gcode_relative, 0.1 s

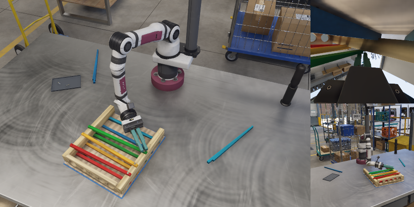R 478 70 834, 70 70 -13, -71 71 0, 6. Camera 1027 354 1741, -63 -26 -73, -36 93 -2

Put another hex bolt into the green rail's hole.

G91 G1 X-0.3 Y-0.2 Z-0.4 A0.1 B-0.2 C-0.1 S20.1
